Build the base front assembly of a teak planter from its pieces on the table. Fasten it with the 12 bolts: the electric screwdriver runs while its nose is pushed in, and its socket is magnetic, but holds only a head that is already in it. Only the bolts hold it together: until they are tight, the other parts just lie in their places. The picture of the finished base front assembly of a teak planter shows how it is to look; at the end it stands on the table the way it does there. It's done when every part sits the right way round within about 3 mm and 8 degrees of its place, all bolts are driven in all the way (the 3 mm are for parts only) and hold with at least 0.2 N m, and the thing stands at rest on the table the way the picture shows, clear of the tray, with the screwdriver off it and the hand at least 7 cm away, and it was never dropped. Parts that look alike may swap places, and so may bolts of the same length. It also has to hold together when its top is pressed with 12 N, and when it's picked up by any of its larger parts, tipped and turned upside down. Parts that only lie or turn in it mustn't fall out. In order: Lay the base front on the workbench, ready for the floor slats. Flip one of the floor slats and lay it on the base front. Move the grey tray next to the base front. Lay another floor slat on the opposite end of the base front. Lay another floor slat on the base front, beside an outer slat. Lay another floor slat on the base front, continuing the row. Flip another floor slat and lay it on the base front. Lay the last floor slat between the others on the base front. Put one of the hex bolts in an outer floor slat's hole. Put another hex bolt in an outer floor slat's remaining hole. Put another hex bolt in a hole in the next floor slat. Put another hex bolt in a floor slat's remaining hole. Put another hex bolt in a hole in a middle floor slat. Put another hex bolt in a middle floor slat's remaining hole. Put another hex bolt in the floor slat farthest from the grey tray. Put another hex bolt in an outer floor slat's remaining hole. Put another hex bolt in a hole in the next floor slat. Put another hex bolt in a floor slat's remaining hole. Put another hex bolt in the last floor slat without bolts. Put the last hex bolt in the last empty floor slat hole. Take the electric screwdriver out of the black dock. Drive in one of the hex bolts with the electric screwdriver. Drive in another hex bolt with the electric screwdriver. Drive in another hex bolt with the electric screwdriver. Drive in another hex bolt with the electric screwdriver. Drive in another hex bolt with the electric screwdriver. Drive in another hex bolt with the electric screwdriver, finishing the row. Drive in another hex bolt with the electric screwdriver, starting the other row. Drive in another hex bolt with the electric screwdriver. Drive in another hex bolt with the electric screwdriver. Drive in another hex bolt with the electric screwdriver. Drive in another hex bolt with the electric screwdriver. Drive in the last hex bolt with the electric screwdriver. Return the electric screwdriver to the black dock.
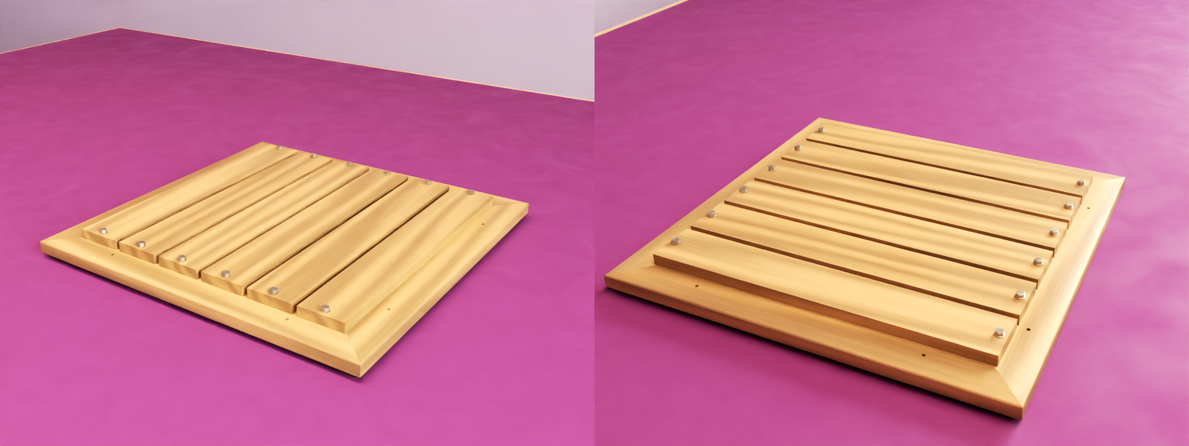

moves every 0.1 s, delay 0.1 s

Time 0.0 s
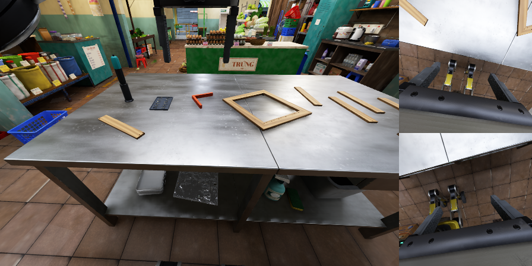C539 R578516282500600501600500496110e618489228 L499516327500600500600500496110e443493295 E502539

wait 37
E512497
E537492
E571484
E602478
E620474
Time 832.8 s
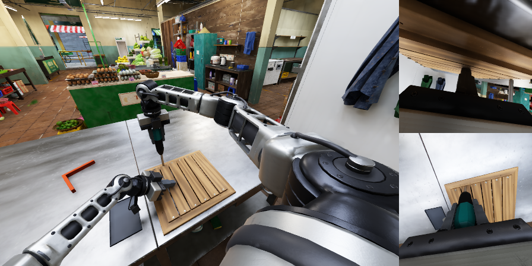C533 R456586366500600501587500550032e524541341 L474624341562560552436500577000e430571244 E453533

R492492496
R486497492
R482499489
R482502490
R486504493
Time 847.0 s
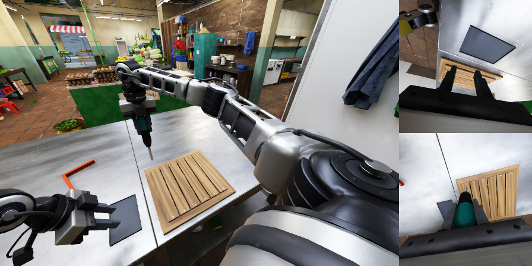C533 R447572361500600500587500550032e514532339 L438605296539585534435500576040e392544211 E453533

L466492456492500508500
L466491456492500509500
L466491456492501509500e495482467
L466491457492501509500
L466491457492500509500
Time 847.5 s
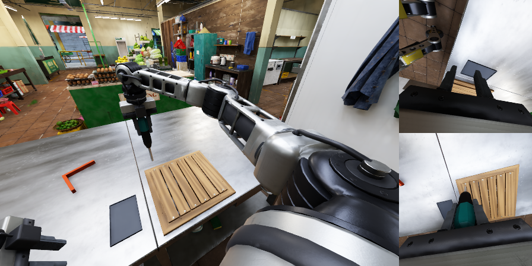C533 R447573361500600500587500550032e515532339 L419601270524595521435500576040e387534189 E453533

L466491456492500509500
L465491456492501509500
L465490456492501509500
L467490458492500508500
L469491461493500508500
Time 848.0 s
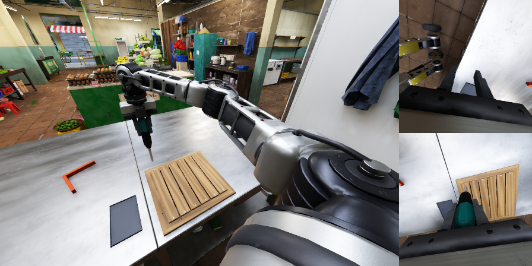C533 R447573361500600500587500550032e515533339 L401596247508599508435499576040e389530171 E453533

L475493468494500506500
L484496480496500504500
L492498490497500502500
hold
hold
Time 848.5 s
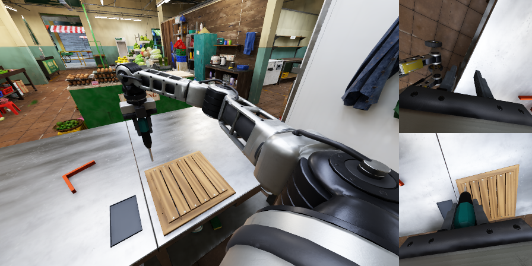C533 R447573361500600500587500550032e515533339 L392593236501600500435500576040e391530164 E453533

hold
hold
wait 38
R503497498
R507495495
R515491488
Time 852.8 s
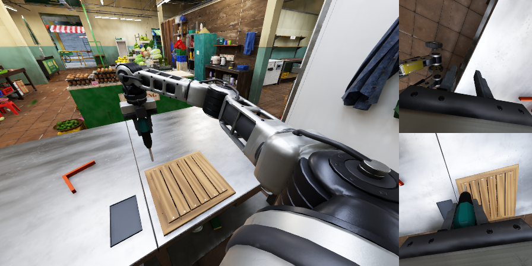C533 R448573360500600501587500550032e516533340 L392593236500600500435500576040e391530164 E453533

R523487482
R529484479e533494506
R533483477e536489505
R535482476 Le500500499
R535482475e535487500
